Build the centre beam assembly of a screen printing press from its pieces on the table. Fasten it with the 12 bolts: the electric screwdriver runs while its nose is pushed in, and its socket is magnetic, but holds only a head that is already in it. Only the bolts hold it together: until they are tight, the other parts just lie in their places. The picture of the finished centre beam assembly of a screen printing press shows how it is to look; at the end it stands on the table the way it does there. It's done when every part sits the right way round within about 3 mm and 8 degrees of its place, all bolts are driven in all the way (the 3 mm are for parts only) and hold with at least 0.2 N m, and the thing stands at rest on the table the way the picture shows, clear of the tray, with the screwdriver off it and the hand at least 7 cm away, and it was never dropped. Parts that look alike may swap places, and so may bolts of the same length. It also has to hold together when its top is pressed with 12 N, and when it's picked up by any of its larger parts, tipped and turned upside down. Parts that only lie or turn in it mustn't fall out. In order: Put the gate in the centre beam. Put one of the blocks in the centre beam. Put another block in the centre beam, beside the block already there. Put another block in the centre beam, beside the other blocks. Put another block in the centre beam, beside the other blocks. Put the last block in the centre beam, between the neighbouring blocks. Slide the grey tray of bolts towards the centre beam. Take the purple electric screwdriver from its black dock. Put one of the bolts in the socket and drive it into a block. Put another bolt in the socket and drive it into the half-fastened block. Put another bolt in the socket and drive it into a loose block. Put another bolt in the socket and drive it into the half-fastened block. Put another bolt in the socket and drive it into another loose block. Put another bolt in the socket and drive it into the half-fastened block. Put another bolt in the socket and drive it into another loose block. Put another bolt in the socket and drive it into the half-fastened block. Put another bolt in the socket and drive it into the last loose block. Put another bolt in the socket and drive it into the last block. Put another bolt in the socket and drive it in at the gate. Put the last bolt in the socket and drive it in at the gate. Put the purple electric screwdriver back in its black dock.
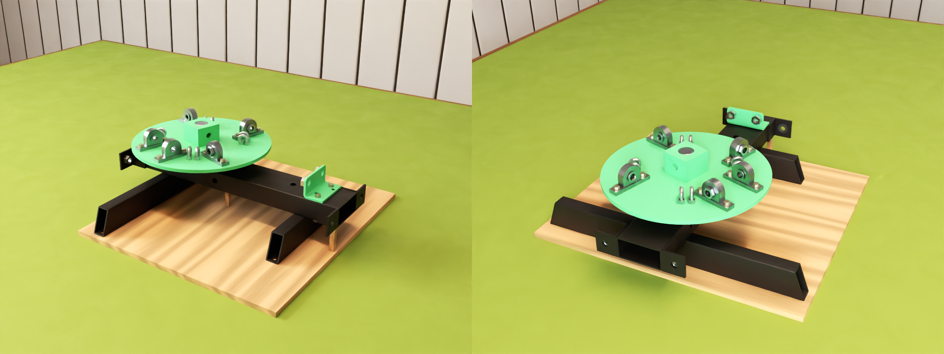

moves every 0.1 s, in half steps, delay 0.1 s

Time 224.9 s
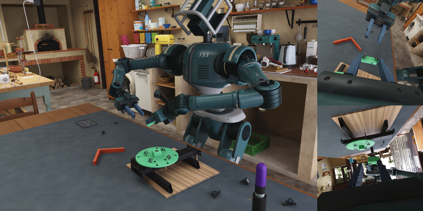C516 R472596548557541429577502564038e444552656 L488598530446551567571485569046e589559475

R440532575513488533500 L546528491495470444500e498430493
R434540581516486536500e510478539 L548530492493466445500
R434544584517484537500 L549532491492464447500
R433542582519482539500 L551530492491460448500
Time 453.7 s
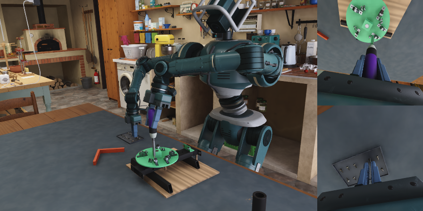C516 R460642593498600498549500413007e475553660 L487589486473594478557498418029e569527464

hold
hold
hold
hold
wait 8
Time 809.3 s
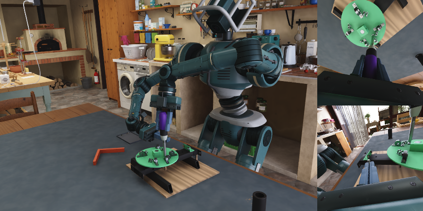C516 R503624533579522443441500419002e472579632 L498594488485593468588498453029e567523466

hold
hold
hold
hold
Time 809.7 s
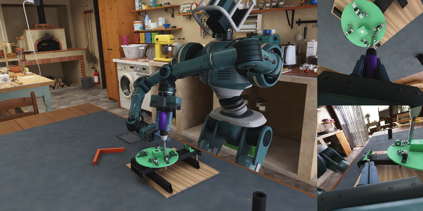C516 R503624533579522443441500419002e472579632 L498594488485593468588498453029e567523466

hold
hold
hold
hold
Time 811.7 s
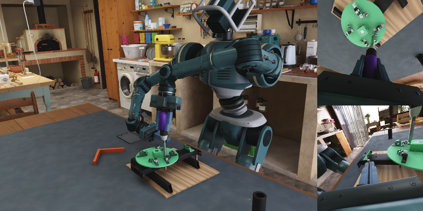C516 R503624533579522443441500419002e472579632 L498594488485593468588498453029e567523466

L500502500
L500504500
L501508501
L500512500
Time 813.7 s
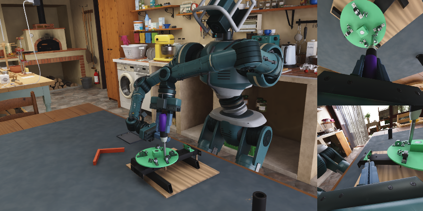C516 R503624534579522443441500419002e472579632 L498596488485593467588498453029e567524466

hold
hold
hold
hold
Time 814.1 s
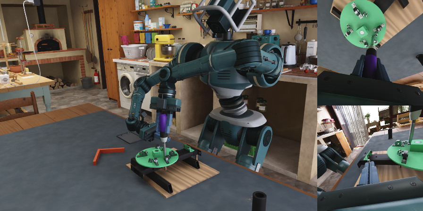C516 R503624534579522443441500419002e472579632 L498596488485593467588498453029e567524466

hold
hold
hold
hold
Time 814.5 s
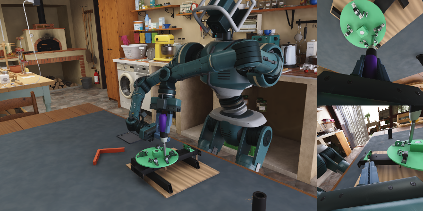C516 R503624534579522443441500419002e472579632 L498596488485593467588498453029e567524466

hold
hold
hold
hold
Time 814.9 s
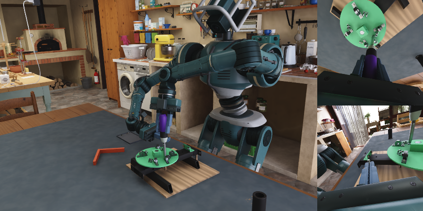C516 R503624534579522443441500419002e472579632 L498596488486593467589498454029e567524466

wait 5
L500510500
L500506500
L500498500
L500490500
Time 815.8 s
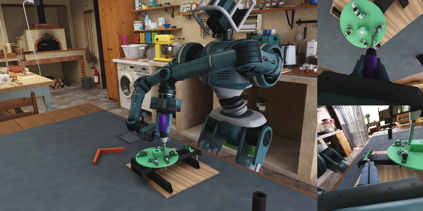C516 R503624534579522443441500419002e472579632 L498596488485593467588498453029e567524466

L499480499
L499470499
L500468500
L501482501
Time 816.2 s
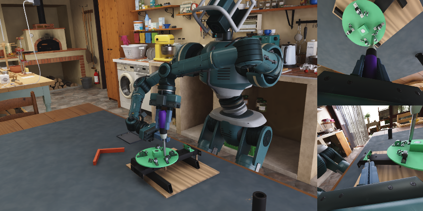C516 R503624534579522443441500419002e472579632 L498591488485594468588498453029e568522466

L500492500
hold
hold
hold
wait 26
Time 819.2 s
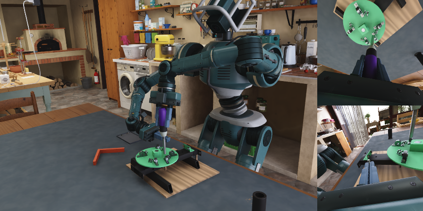C516 R503624533579522443441500419002e472579632 L498590488485594468588498453029e568521466

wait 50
L501496501
L501490501
L500482508500502500500
L501474520500504500500
L504472537500506500500e494478513
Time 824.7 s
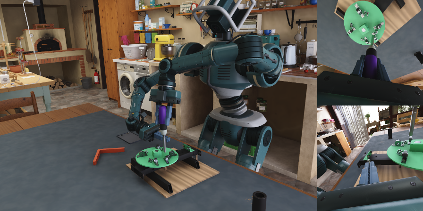C516 R503624533579522443441500419002e472579632 L498588489485594468588498452029e568520466

L507472555500508500500
L509478573500512500500
L510486587500514500500
L510492596500514500500
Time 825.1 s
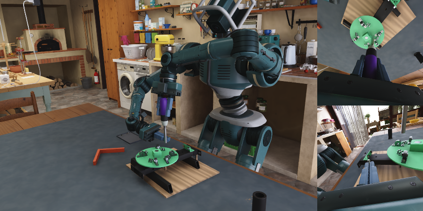C516 R503624533579522443441500419002e472579632 L499583501483594469584498446029e566516470

L510498599500514500500
L510502596500514500500
L510506587500514500500
L510508572500512500500
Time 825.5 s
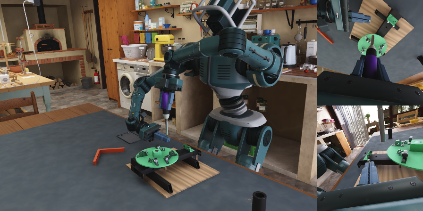C516 R503624533579522443441500419002e472579632 L501583521480593471579498438029e558514478

L508512553500508500500
L506514535500504500500
L502512518500502500500
L502508507
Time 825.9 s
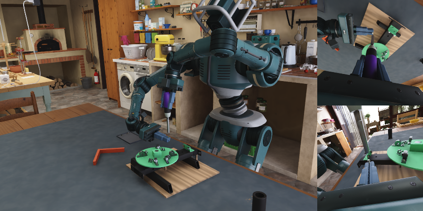C516 R503624533579522443441500419002e472579632 L503585532478593472575498434029e553515484

hold
hold
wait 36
L500500500
L500506500
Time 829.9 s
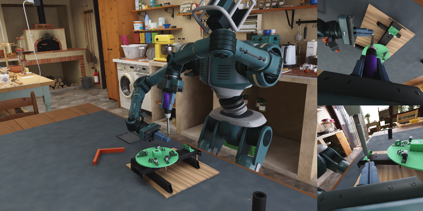C516 R503624533579522443441500419002e472579632 L503586532478593472575498434029e552515485

L499512501e500500503
L499514501
L499512501
L500508500
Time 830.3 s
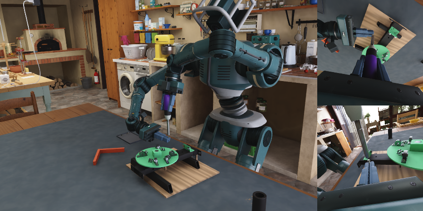C516 R503624534579522443441500419002e472580632 L503589532478593472575498434029e552516485

L500504500
hold
L500502500
hold
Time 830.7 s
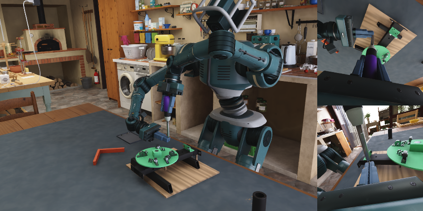C516 R503624533579522443441500419002e472580632 L503590532478593472575498434029e551516485

L503502500
L501502501
L500502500
L500500500
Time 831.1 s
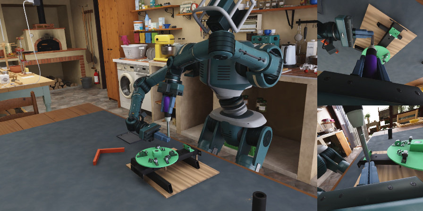C516 R503624533579522443441500419002e472580632 L503591532478593472575498434029e551517485

hold
hold
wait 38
R500500500500500500515
hold
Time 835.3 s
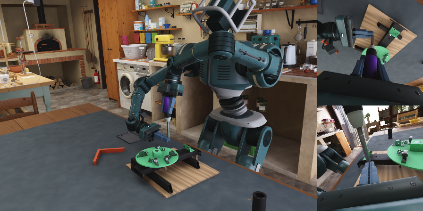C516 R503624533579522443441500419002e472580632 L503591532478593472575498434029e551517485

hold
hold
R499500501 L500496500
R496500504 L500492500
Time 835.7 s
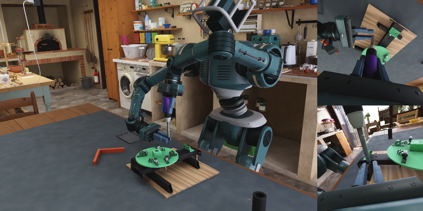C516 R503624533579522443441500419017e472580632 L503591532478593472575498434029e551517485

R489498509 L498486496
R480496519503500503505 L498480485
R467492533509502508500 L498476466
R454488550516502515500 L499476445
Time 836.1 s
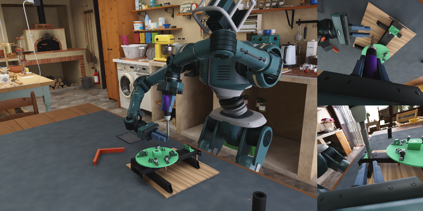C516 R500624536578524443441500419017e472578634 L502588530478593472575498434029e552516484

R442486563522502520500e489436547 L497478424
R433488577528502528505 L496484404
R429494584533502533500 L497492394
R426502587536504535500 L499498391
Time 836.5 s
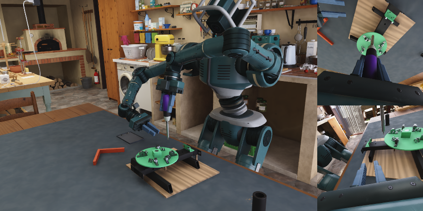C516 R487621551571547448439504421022e470566644 L502584513478593472575498434029e561515475

R425506588536504535500 L497498391
R423508590536506535500 L494502397
R422508591534506537503 L493508407
R421508593534506537500 L494516424
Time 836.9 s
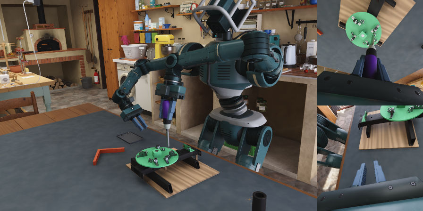C516 R471622569554575461434508425025e472555654 L501585491478593472575498434029e572518464

R423508593534506537494 L496520445
R422510591533508538500 L497520470
R422518588533508538500 L498516487
R425530585533508538500 L498510496
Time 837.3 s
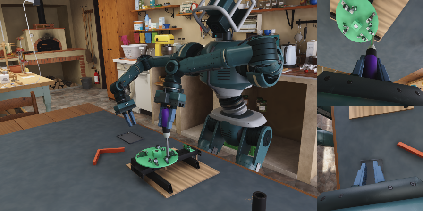C516 R455624589529593478428506430019e476550662 L500589481478593472575498434029e577521461

R433544579531508537500
R446556565525508531500
R458560549520506526500
R470556532514502518500
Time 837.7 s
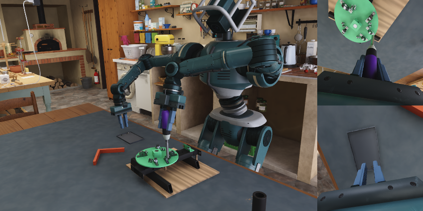C516 R442633604505600498423502436019e478549665 L500590480478593471575497434029e577522461

R484546521508502510500e492504490
R492530509503500506500
R496516502500500503500
hold
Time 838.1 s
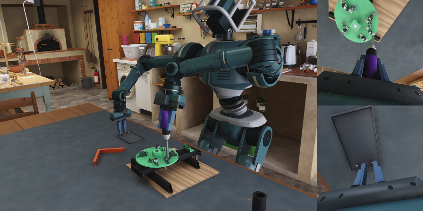C516 R439641608498600503423500437019e477550663 L500590480478593471575497434029e577522461

hold
hold
hold
hold
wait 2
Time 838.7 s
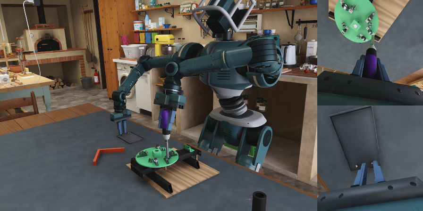C516 R439641608498600502423500437019e477551663 L500590480478593471575497434029e577522461

hold
hold
hold
hold
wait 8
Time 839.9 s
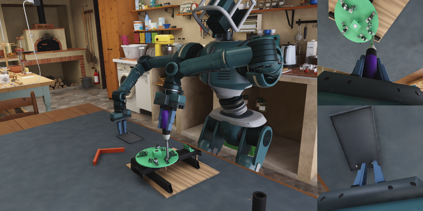C516 R439641608498600502423500437019e477551663 L500590480478593471575497434029e577522461

hold
hold
hold
hold
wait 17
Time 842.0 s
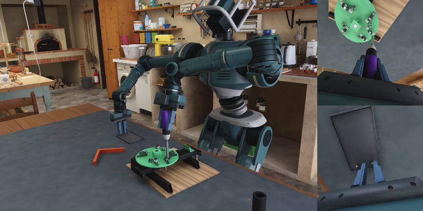C516 R439641608498600502423500437019e477551663 L500590480478593471575497434029e577522461

hold
hold
hold
hold
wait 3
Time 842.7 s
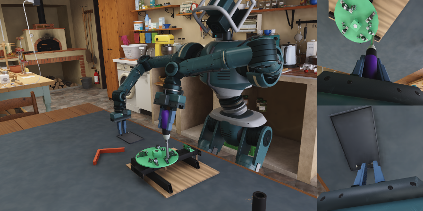C516 R439641608498600502423500437019e477551663 L500590480478593471575497434029e577522461

hold
hold
hold
hold
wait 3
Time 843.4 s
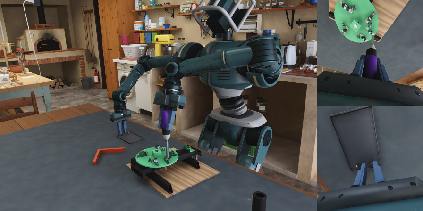C516 R439641608498600502423500437019e477551663 L500590480478593471575497434029e577522461

R500504500500498500500 L500502500
R497508500500496500500 L500506500
R497512500500494500500 L500510500
R497514500500494500500 L500510500
R500514500 L500508500
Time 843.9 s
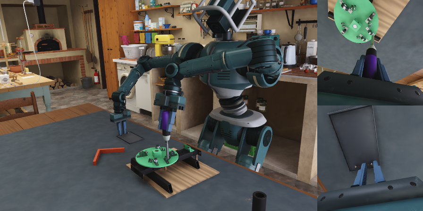C516 R438643608498600502424500435019e476551662 L500591480478593472575497434029e576523461

R500512500 L500504500
L500502500
R500502500500500500492
L501502501
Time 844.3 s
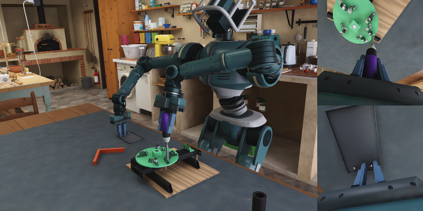C516 R438645608498600502425500434019e476552661 L500592480478593472575498434029e576524460

L501502501
L500504500
R501502501500500500496
hold
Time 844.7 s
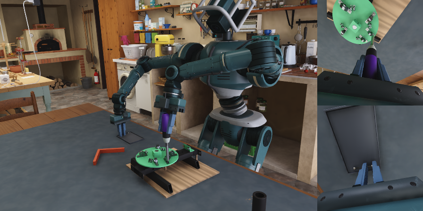C516 R438645607498600502425500434014e476552661 L500593480478593472575498434029e576524460

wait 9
R500500500
R500496500 L500500500
R503490500 L500502500
R510486495 L500506500
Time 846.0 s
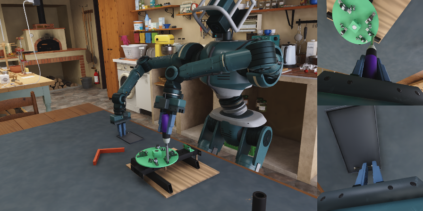C516 R438645608498600502425500434014e476552661 L500594480478593472575498434029e576524460

R515488489 L501508501
R518496486 L501510501
R515506489 L500514500
R510512495 L500516500
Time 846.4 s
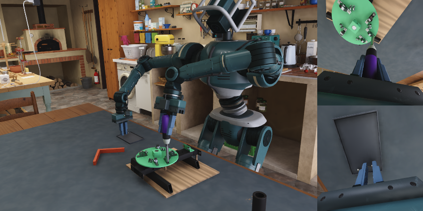C516 R442643606498600502425500434014e477551662 L500594481478593471575498434029e576525460

R504512498 L500518500e496502502
R501508499 L500518500
R500504497500500500514 L500520500
R499502499500500500507
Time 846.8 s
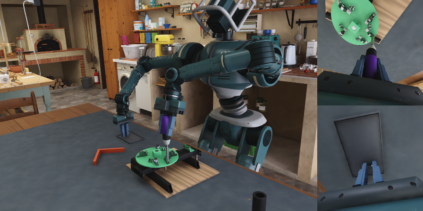C516 R443645605498600502425500434014e476552662 L500595481478593471575497434029e575524461

hold
hold
hold
hold
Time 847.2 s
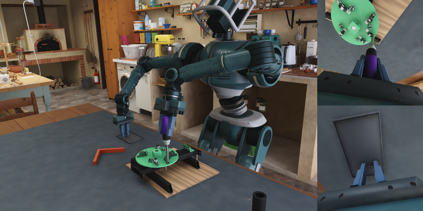C516 R442645605498600502425500434021e476552662 L500595481478593471575497434029e575524461

R499496499
R500488500
R500482500500508500500
R500482500500524500500
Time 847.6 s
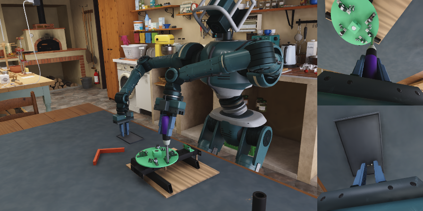C516 R443643605498600502425500434021e476552662 L500595481478593471575497434029e575524461

R500486500500542500488
R500492500500562500500
R501498501501578499500
R503500503501584499500
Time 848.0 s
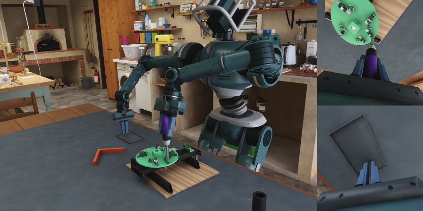C516 R443641606498600503407499464007e477551663 L500596481478593471575497434029e575525461

R503502503500588500500 L500516500
R500502503500588500500
R500502503500586500500
R501504501500586500500
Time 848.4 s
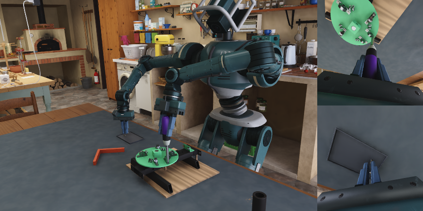C516 R444641608501600503404500527007e478551664 L500596481478593471575497434029e575525461

R503504503500578500500
R500502503500562500500
R500502503500542500500
R500502500500522500500
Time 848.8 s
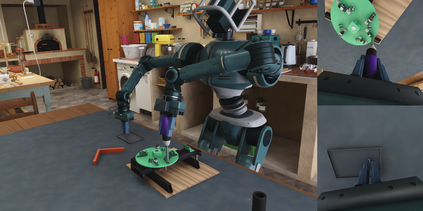C516 R445641610502600502429500570007e478551665 L500596481478593471575497434029e575525461

R499500499500508500500
hold
hold
hold
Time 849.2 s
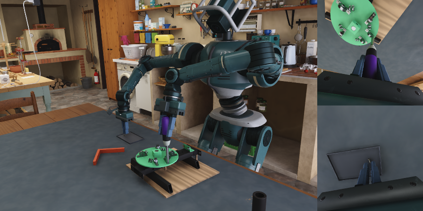C516 R445641610502600502433500575007e479551665 L500596481478593471575497434029e575525461

hold
hold
hold
hold
